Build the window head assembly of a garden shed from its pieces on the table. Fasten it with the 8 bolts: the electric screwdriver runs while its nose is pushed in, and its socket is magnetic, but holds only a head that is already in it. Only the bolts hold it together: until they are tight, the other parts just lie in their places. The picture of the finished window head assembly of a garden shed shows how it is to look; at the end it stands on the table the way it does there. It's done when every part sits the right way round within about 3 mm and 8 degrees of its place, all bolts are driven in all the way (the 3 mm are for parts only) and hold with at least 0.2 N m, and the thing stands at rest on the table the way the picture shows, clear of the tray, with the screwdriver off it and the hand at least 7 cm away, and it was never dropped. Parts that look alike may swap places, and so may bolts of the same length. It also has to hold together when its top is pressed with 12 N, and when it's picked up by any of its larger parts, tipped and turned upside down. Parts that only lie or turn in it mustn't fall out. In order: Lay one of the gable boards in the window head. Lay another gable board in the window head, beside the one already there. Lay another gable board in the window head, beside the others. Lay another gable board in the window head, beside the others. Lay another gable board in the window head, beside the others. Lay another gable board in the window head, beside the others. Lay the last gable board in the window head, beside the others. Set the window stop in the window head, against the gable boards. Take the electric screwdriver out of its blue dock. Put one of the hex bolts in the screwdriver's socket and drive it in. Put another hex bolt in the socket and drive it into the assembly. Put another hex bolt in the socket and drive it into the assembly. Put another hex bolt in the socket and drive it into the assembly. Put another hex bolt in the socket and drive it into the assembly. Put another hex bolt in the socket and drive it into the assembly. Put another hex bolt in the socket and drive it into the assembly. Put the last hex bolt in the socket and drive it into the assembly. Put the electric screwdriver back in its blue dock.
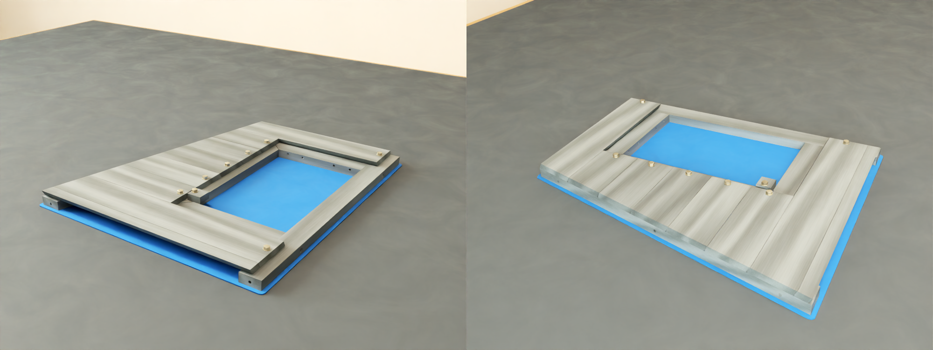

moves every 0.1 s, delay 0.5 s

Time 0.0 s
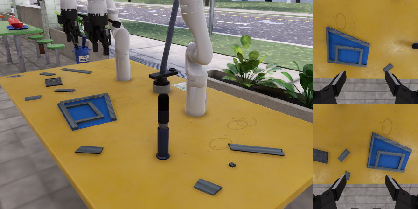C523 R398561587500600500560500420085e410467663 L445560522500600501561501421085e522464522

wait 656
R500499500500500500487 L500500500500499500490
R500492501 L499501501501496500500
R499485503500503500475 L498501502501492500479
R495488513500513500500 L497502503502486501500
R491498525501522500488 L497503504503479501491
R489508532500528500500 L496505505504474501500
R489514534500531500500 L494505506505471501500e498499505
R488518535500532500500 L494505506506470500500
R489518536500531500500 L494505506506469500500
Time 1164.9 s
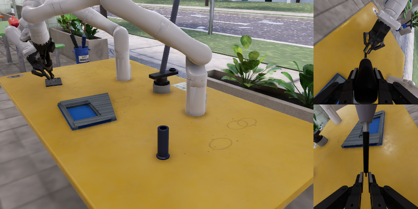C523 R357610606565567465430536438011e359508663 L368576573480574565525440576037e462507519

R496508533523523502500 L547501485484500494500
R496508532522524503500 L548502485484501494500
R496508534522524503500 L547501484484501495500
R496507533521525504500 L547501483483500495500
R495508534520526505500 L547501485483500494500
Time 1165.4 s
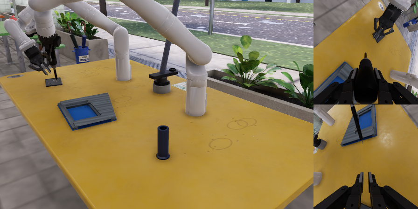C523 R350607618558576469419547465011e364501664 L383572564482584552523452585037e474492521

R495508533518527506500 L547500486484500494500
R496508533517527506500 L545500485485500495500
R496508533516528506500 L540501486486500495500
R496508533515528507500 L531507490489500496500
R495507533514529508500e518488488 L521512494492500497500
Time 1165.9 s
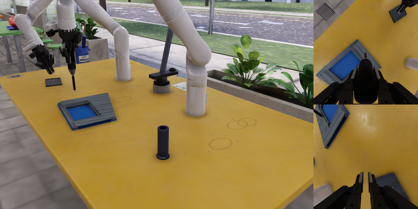C523 R348611636541589478414545524011e374490661 L408573555491597524520478596037e490476531

R495507531513529509500 L511514496
R496508532512529509500 L504512499498501499500
R496507531510528509500 L501507500
R496508529508526509500 L500502501500500499500
R497512522506520508500
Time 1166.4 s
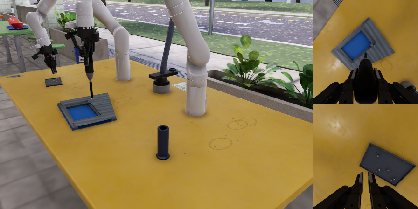C523 R346615652523596487434526571011e382484659 L426576549497600503518497598037e501470538

R499517516504514506500
R499517509502508503500
R500514505501503501500
R500508500
hold
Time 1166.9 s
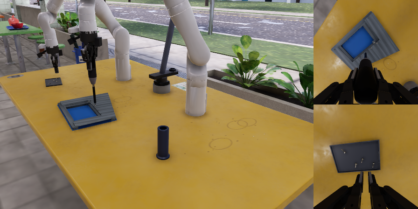C523 R344621669503600498480502598011e388480654 L428581549499600501519500598037e500470539

hold
hold
hold
hold
hold
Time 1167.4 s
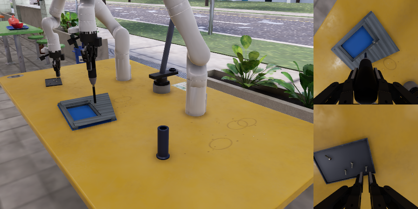C523 R343627672500600500487500599011e385482654 L427581549499600501519500598037e500470539

hold
hold
hold
hold
hold
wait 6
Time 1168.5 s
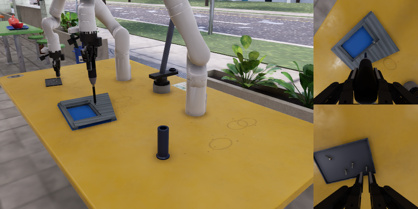C523 R343627672500600500486500599011e385482654 L427581549499600501519500598037e500470539

hold
hold
hold
hold
hold
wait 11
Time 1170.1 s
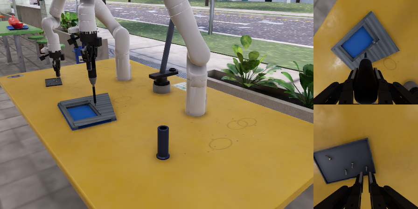C523 R343627672500600500486500599011e385482654 L427581549499600501519500598037e500470539

hold
hold
hold
hold
hold
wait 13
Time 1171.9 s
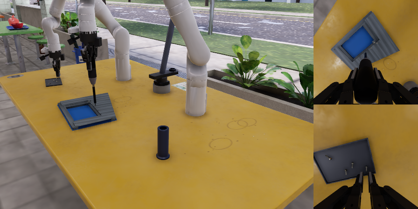C523 R343627672500600500487500599011e385482654 L427581549499600501519500598037e500470539

hold
hold
hold
hold
hold
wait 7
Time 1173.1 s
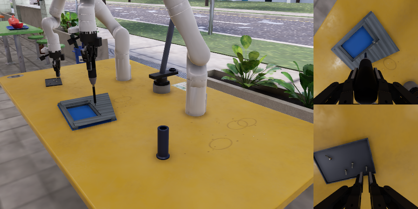C523 R343627672500600500487500599011e385482654 L427581549499600501519500598037e500470539

hold
hold
hold
hold
hold
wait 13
